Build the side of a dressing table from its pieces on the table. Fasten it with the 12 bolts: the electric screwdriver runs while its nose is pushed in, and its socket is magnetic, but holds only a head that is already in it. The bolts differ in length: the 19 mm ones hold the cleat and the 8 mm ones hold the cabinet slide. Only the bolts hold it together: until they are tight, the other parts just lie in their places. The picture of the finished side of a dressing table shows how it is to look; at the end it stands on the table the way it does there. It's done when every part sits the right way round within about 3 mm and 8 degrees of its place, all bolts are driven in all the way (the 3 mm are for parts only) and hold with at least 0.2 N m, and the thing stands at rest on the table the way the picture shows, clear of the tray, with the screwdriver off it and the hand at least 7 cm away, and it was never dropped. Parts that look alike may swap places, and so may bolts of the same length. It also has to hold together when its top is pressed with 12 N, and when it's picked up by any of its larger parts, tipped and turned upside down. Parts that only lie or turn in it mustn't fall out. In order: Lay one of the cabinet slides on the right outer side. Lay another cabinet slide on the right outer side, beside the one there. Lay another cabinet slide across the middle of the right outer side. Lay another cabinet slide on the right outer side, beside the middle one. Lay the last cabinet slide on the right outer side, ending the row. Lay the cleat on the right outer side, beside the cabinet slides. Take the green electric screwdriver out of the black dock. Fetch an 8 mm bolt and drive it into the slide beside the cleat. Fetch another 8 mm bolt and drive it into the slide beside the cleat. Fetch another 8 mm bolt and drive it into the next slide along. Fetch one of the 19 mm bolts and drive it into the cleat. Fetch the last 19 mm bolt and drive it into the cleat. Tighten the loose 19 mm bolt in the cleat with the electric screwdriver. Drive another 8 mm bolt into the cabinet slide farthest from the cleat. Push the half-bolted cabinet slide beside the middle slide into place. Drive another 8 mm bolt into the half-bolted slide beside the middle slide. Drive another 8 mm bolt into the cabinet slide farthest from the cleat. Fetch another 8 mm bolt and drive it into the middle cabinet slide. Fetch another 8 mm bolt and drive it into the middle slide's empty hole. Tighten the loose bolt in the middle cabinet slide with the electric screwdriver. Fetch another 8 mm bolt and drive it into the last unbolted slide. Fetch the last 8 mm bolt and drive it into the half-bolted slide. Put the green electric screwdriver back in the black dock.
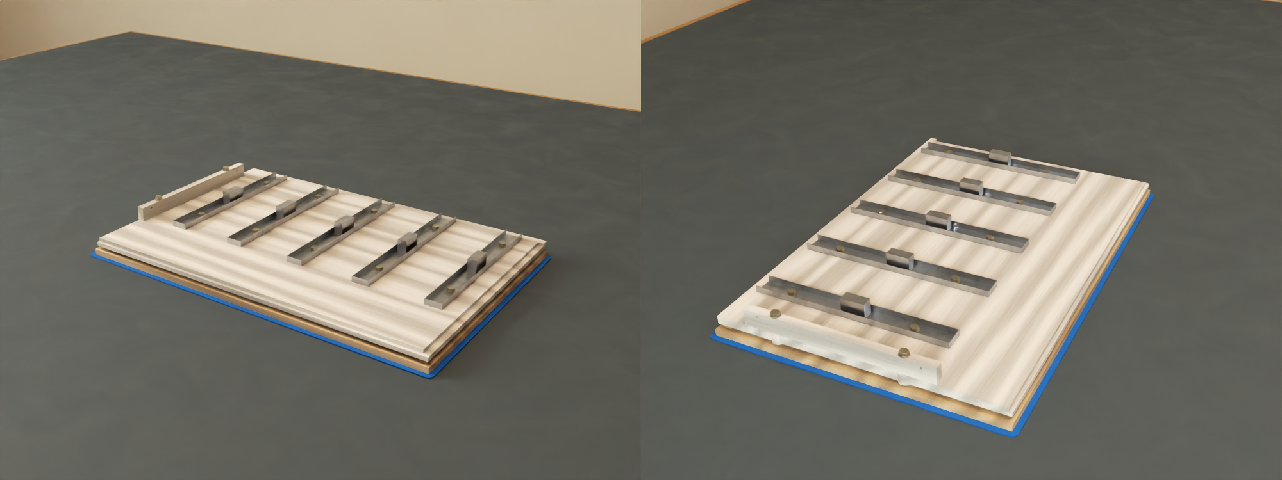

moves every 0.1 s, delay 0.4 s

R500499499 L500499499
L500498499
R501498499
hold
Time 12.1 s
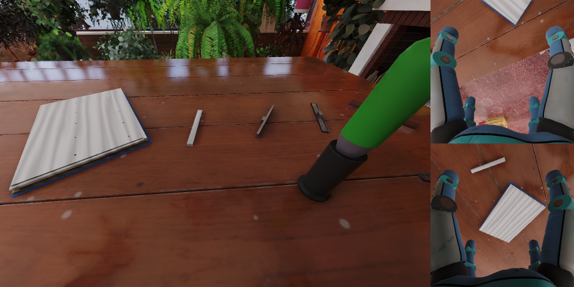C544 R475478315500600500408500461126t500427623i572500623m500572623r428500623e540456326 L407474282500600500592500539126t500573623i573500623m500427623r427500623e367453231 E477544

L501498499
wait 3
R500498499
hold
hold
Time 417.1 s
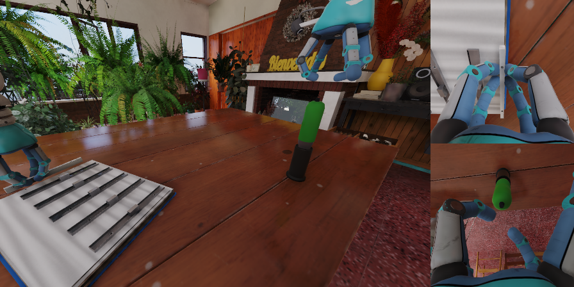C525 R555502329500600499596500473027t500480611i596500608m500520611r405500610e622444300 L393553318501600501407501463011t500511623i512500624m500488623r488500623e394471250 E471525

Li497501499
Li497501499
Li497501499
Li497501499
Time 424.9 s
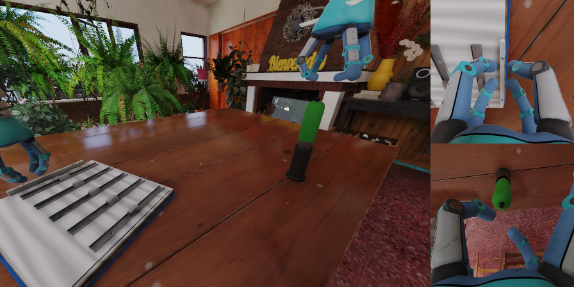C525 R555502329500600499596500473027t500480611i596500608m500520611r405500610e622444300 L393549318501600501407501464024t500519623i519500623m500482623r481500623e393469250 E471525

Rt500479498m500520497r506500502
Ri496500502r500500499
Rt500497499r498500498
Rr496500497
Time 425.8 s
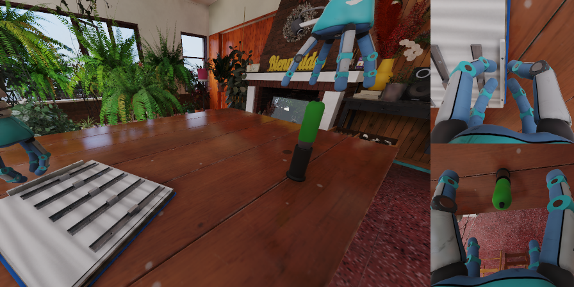C525 R555502329500600499596500473126t500427623i573500623m500573623r431500626e622444300 L393549318501600501407501464024t500519623i519500623m500482623r481500623e393469250 E471525

R500499500t500512500i487500500m500488500r508500497
Rt500512500m500489500
Rt500509499i490500499m500490499r505500497
Rt500506500i489500500m500490500r508500499
Rt500505500i489500500m500489500r510500500
Rt500505500i488500500m500488500r511500500
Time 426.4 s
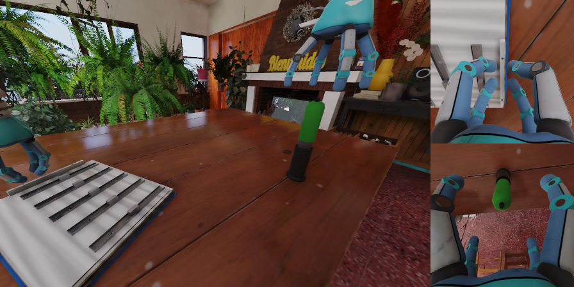C525 R555502329500600499596500473114t500436623i564500624m500564624r438500625e621443300 L393549318501600501407501464024t500519623i519500623m500482623r481500623e393469250 E471525

Rt500506500i490500500m500489500r511500500
Rt500507500i495500500m500496500r504500500
Rt500508500i496500500m500496500r505500500
Rt500498500i498500500r502500500
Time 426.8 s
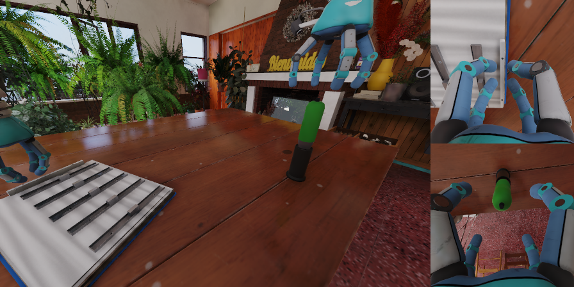C525 R555502329500600499596500473094t500445623i551500623m500552623r448500623e621443300 L393549318501600501407501464024t500519623i519500623m500482623r481500623e393469250 E471525

Rt500506499i484500497m500484497r516500497
Rt500521496i467500490m500467490r534500490
Rt500535490i457500479m500457479r544500479
Rt500498501i513500503m500513503r488500503
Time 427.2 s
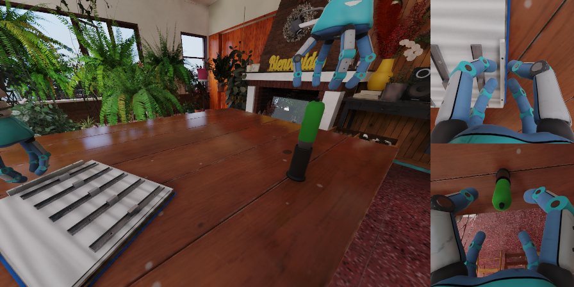C525 R555502329500600499596500473078t500453623i544500623m500544623r455500623e621443300 L393549318501600501407501464024t500519623i519500623m500482623r481500623e393469250 E471525

Rm500528508r472500508
hold
hold
Rr495500500
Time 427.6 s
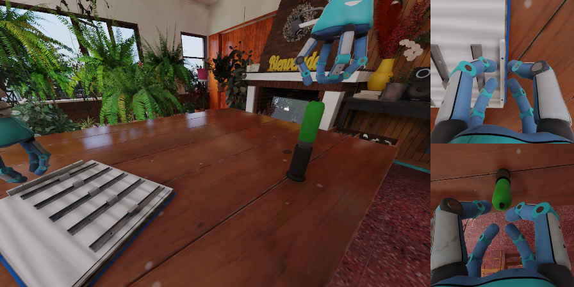C525 R555502329500600499596500473019t500477618i509500612m500510612r490500612e621443300 L393549318501600501407501464024t500519623i519500623m500482623r481500623e393469250 E471525

hold
hold
hold
hold
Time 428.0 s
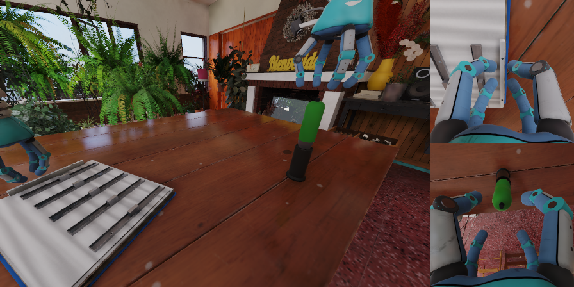C525 R555502329500600499596500473071t500458623i541500624m500542623r458500623e621443300 L393549318501600501407501464024t500519623i519500623m500482623r481500623e393469250 E471525

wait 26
R500503499501500499500t500502500i497500499m500497500r503500500
R499512499503500498500t500510498i486500497m500486498r514500498
R499523500504500499500t500518496i474500493m500475494r525500494
R500532500t500499500i502500500m500501500r499500500
R501536500501500500500i510500502m500509502
R501535500m500513503
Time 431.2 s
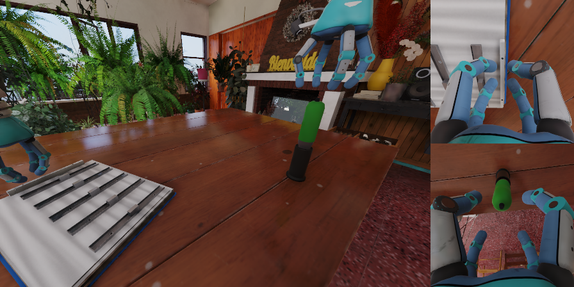C525 R555502329500600500596500473071t500458623i542500623m500542623r458500623e621443300 L393549318501600501407501464024t500519623i519500623m500482623r481500623e393469250 E471525

R501529500
R501521500
R500514500
R501509500
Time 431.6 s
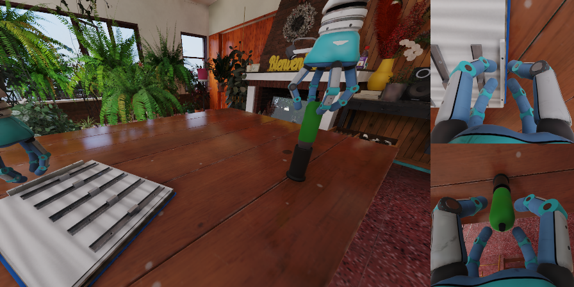C525 R555516330502600503596499473057t500464622i533500622m500534622r467500622e620445303 L394549318501600501407501464024t500519623i519500623m500482623r481500623e393469250 E471525

R501506500
hold
hold
hold
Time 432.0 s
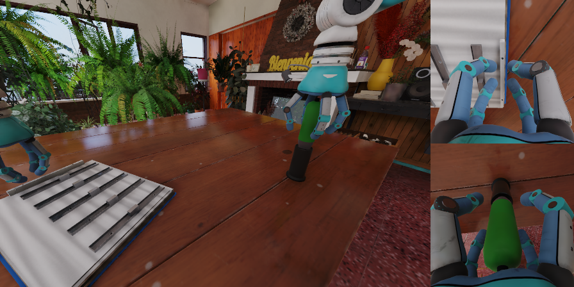C525 R555527330502600503596499473066t500460623i539500623m500539623r461500623e618447306 L393549318501600501407501464024t500519623i519500623m500482623r481500623e393469250 E471525

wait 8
R500500499t500505500i495500500m500495500r505500500
hold
R501499499t500505500m500495500
Rt500505500i495500500m500495500r504500500
Rt500505500i495500500m500495500r504500500
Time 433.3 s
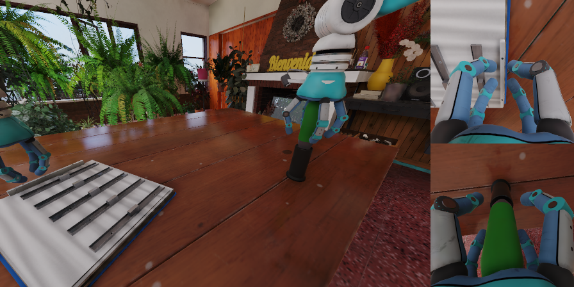C525 R555529330502600504596499473066t500460623i539500623m500539623r461500623e618447307 L394549318501600501407501464024t500519623i519500623m500482623r481500623e393469250 E471525

Rt500505500m500495500r504500500
Rt500505500i496500500m500495500r504500500
Rt500505500i496500500m500495500r504500500
Rt500504500i496500500m500495500r504500500
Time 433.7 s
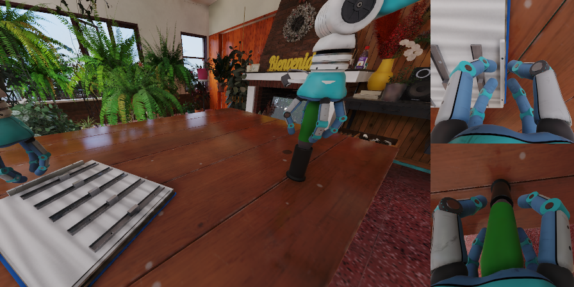C525 R555529330502600504596499473055t500466623i534500623m500534623r466500623e618447307 L394549318501600501407501464024t500519623i519500623m500482623r481500623e393469250 E471525

Rt500504500i496500500m500495500r504500500
Rt500504500i496500500m500495500r504500500
Rt500504500i496500500m500495500r504500500
Rt500504500i496500500m500495500r504500500
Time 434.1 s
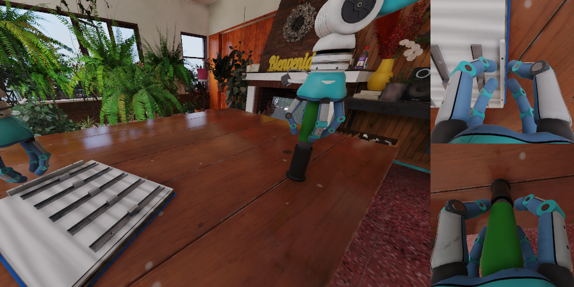C525 R555529330502600504596499473042t500473623i529500623m500528623r470500623e618447307 L394549318501600501407501464024t500519623i519500623m500482623r481500623e393469250 E471525

Rt500499500i496500500m500499500r504500500
Ri496500500r504500500
Rt500505498i494500498m500492497r505500498
Rt500519491i476500487m500473486r523500488
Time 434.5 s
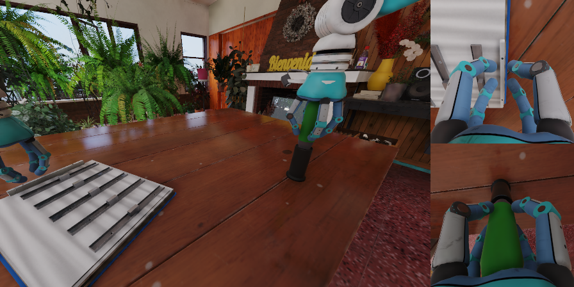C525 R555529330502600504596499473033t500477623i525500623m500523623r475500623e618447307 L393549318501600501407501464024t500519623i519500623m500482623r481500623e393469250 E471525

Rt500529482i463500473m500461471r537500473
Rt500532478i459500466m500457463r541500466
Rm500458464r540500467
Ri460500467r540500468
Re510525500
R500496499
R501490499
R501483499
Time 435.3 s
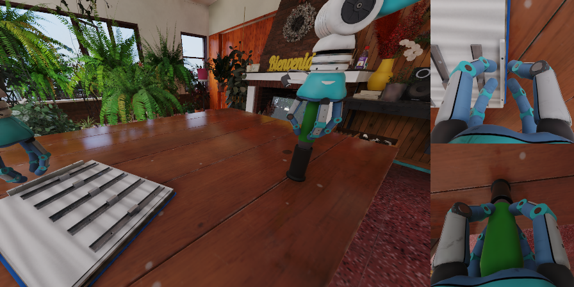C525 R555529330502600504596499473028t500479622i520500622m500520623r479500622e618447307 L393549318501600501407501464024t500519623i519500623m500482623r481500623e393469250 E471525

R500475498
R499469498
R499462499
R500459500499500500500
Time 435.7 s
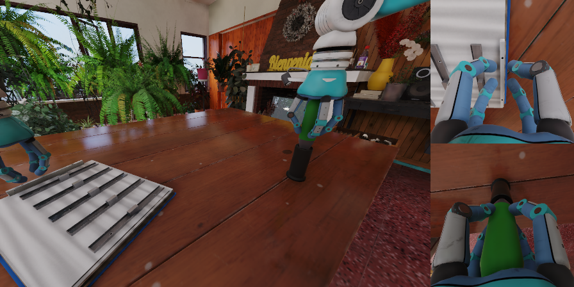C525 R555527330502600503596499473028t500479622i520500622m500520623r479500622e620453306 L393549318501600501407501464024t500519623i519500623m500482623r481500623e393469249 E471525

R501462500498500501500
R501468501498500501500
R501476501498500500500
R500483500
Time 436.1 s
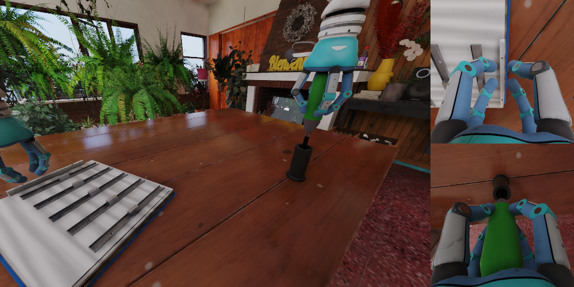C525 R555513330502600504596499473028t500479622i520500622m500520623r479500622e621450304 L393549318501600501407501464024t500519623i519500623m500482623r481500623e393469249 E471525

R500491500
hold
hold
hold
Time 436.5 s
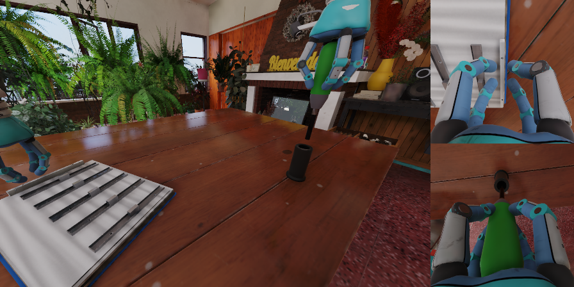C525 R555502330501600500596499473028t500479622i520500622m500520623r479500622e622448302 L393549318501600501407501464024t500519623i519500623m500482623r481500623e393469250 E471525

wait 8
Ri460501467
Ri460501467r539501468
Ri460501467r539501468
Ri460501467r539501468
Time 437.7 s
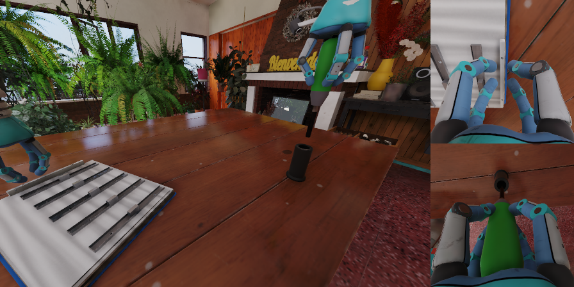C525 R555501330501600500596499473028t500479622i520500622m500520623r479500622e622448302 L393549318501600501407501464024t500519623i519500623m500482623r481500623e393469250 E471525

Ri460501467r539501468
hold
Ri460501468m500458464r539501469
Ri460501468r539501469
Ri460501468r539501469
Ri460501468r539501469
Ri460501468r539501469
Ri460501468r539501469
Ri460501468r539501469
Ri460501468r539501469
Ri460501468r539501469
Ri460501468r539501469
Ri460501468r539501469
Ri460501468r539501469
Ri460501468r539501469
Ri460501468r539501469
Ri460501468r539501469
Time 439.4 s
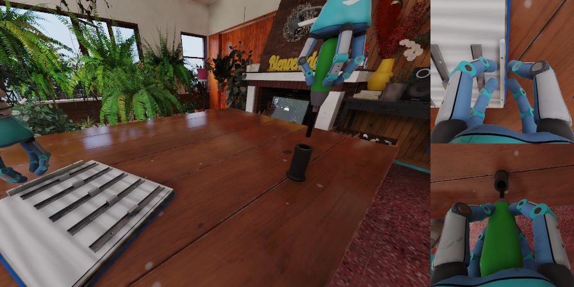C525 R555501330501600500596499473028t500479622i520500622m500520623r479500622e622448302 L393549318501600501407501464024t500519623i519500623m500482623r481500623e393469250 E471525

Ri460501468r539501469
Ri461501468r539501469
Ri461501468r539501469
Ri460501468r539501469
Ri460501468r539501469
Ri461501468r539501469
Ri461501468r539501469
Ri461501468r539501469
Ri461501468r539501469
Ri461501468r539501469
Ri461501468r539501469
Ri461501468r539501469
Ri461501468r539501469
Ri461501468r539501469
Ri461501468m500458463r539501469
R498496503i461501468r539502469 L501492499
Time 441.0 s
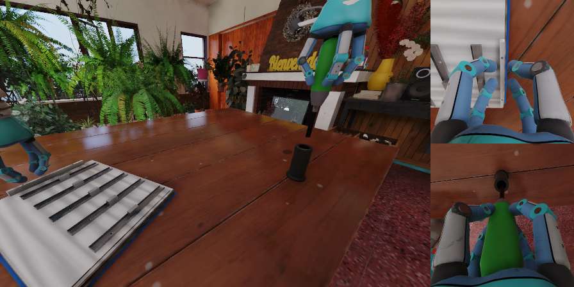C525 R555501330501600500596499473028t500479622i520500622m500520623r479500622e622448302 L393549318501600501407501464024t500519623i519500623m500482623r481500623e393469250 E471525

R493496510i461501468r539502469 L501482498
R486497518i461502468r539502469 L503470494
R480498526i461502468r539502469 L507460486
R478497529i461502468r539502469e476502523 L510453480
R480496526i461502468r539502469 L512450478
R484496520i461502468r539502469 L513451477
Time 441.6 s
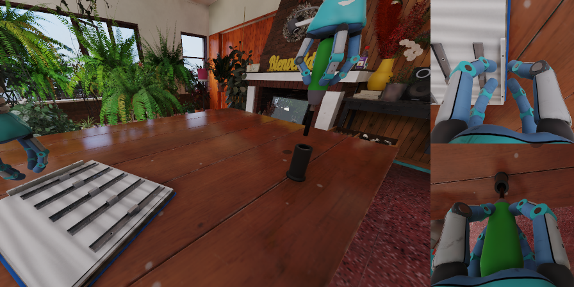C525 R554501333501600500596499473028t500479622i520500622m500520623r479500622e620448304 L394546318501600501407501464024t500519623i519500623m500482623r481500623e393466249 E471525

R489497514500500501500i461502468r539502469 L512451477
R494497509i461502468r539502469 L511453478
R498497503i461502468r539502469 L510458482
R500498499501500500500i461502468r539502469 L509467485
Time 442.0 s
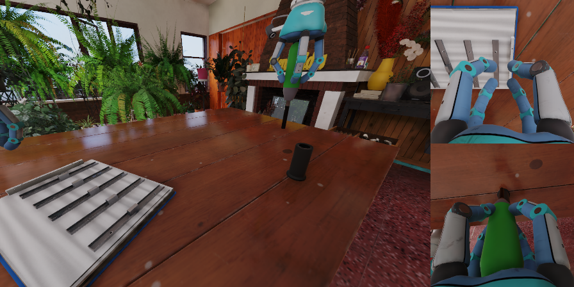C525 R545500345501600500596499473028t500479622i520500622m500520623r479500622e610449314 L398526310500600502407501464024t500519623i519500623m500482623r481500623e388451241 E471525

Ri461502468r539502469 L507477489
R500497499i461502468r539502469 L504485493
Ri461502468r539502469 L502492497
Ri461502468r539502469
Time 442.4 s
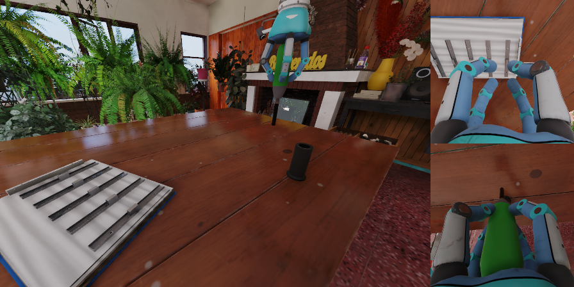C525 R541500349500600499596499473028t500479622i520500622m500520623r479500622e606450317 L402507302500600502407501463024t500519623i519500623m500482623r481500623e385438231 E471525

Ri461502468r539502469
Ri461502468r539502469
Ri461502468r539502469
R500497499i461502468r539502469 L499499498 B500500503
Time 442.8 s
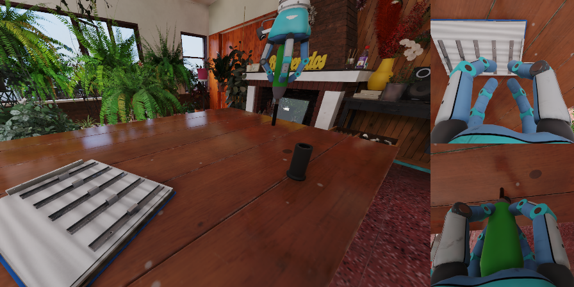C525 R541500349501600500596499473028t500479622i520500622m500520623r479500622e606450317 L404500299501600501407501463024t500519623i519500623m500482623r481500623e385435228 E471525

R495497500500499500500i461502468r539502469 L497498495 B500500513
R486497502500497500500i461502468r539502469 L492498488500497500500 B500500528
R477497503500495500500i461502468r539502469 L485499480500495500500 B500501542
R472497503500494500500i461502468r539502469 L482499477500494500500 B500502553
R471498503500495500500i461502468r539502469 L483499478500495500500 B500504562
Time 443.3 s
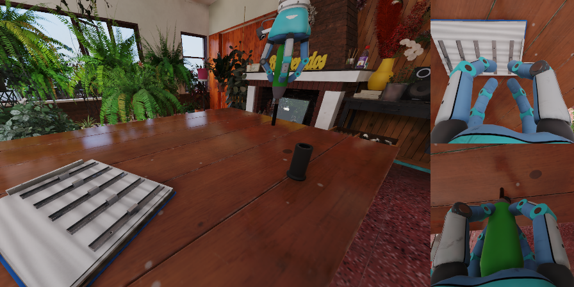C525 R541500350501600500596500474028t500479622i520500622m500520623r479500622e606450317 L404500298501600501407501463024t500519623i519500623m500482623r481500623e385435228 E471525

R475498501500496500500i461502468r539502470 L485498481500496500500 B500506568
R481497499501497500500i461502468r539502470 L488498484500497500500 B500508569
R487497498501498500500i461502468r539502470 L492498489500498500500 B500511568
R493497497i461502468r539502470 L495498494 B500513565
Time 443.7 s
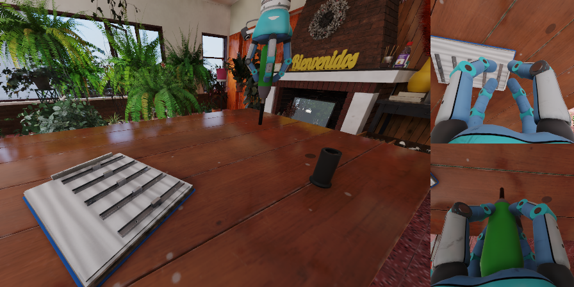C525 R526499351500600500599500484028t500479622i520500622m500520623r479500622e598450321 L395500286500600501411501454024t500519623i519500623m500482623r481500623e381434219 E471525

R498498496i461502468r539502470 L497499499 B500516559
R504497495500501500500i461502468r539502470 L500499503500502500500 B501518551
R510497495500503500500i461502468r539502470 L503498507500503500500 B502521541
R515498495500504500500i461502468r539502470 L506498512500504500500 B502522528
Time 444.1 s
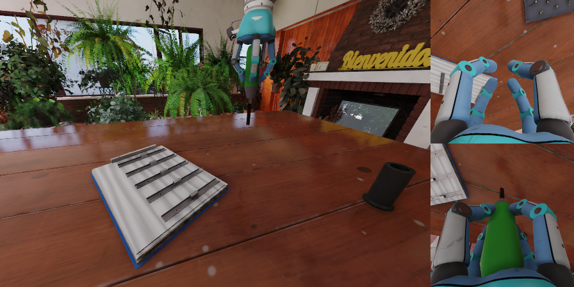C525 R519498347501600500599499485028t500479622i520500622m500520623r479500622e590449320 L389498280501600502412501453024t500519623i519500623m500482623r481500623e374433212 E471525

R521498494500505500500i461502468r539502470 L510498517500505501500 B503524515
R524497493500506501500i461502468r539502470 L513497517500505501500 B509524508
R520497493500505501500i461502468r539502470 L511498514500504500500 B519525500
R517498496499504499500i461502468r539502470 L509501517500504499500 B524525483
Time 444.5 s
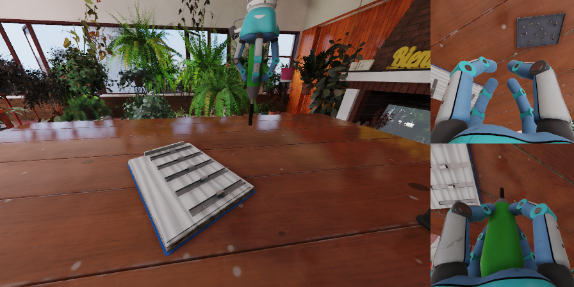C525 R526501349501600500599499483028t500479622i520500622m500520623r479500622e595451326 L394501285501600502411501455024t500519623i519500623m500482623r481500623e381435214 E471525

R521499498499505499500i461502468r539502470 L513501522500505500500 B519525478
R520497495500504500500i461502468r539502470 L514497513500504501500
R514494492i461502468r539502470 L510495502
R502496497i461502468r539502470 L502496496501500500500
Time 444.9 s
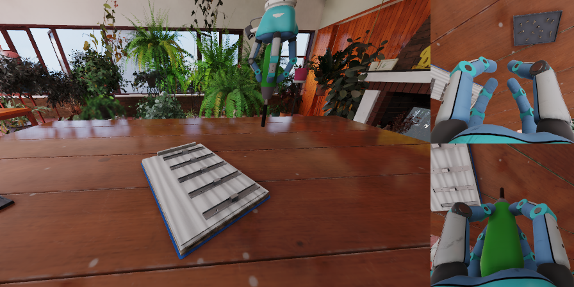C525 R535501349500600500597500474028t500479622i520500622m500520623r479500622e602452323 L398502297501600501407501462024t500519623i519500623m500482623r481500623e382437225 E471525

R485499505500497500500i461502468r539502469 L490500491501498499500
R483499505500496500500i461502468r539502470 L489501489500497500500
R492496501i461502468r539502470 L495498491
R499496499i461502468r539503470e496496502 L500496495500499500500
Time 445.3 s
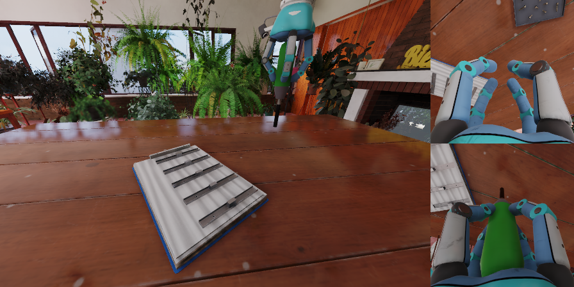C525 R541500344500600500595500470028t500479622i520500622m500520623r479500622e607450316 L402500298500600501406500467024t500519623i519500623m500482623r481500623e384437228 E471525

Ri461502468r539503470 L500498498
Ri461502468r539503469
Ri461502468m500458462r539503469
Ri461502468r539503470 B500500499
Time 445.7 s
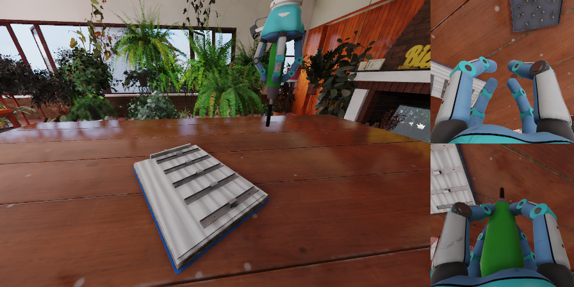C525 R536499341500600500597500474028t500479622i520500622m500520623r479500622e604449315 L400499289500600501407501463024t500519623i519500623m500482623r481500623e384435218 E471525

Ri461502468r539503470 L501497499 E504500
R501496498i461503468r539503470 E515500
R502497500i461503468r539503470 L501499502 E523500
R502499500500501500500i461503468r539503470 L501500503 E521500
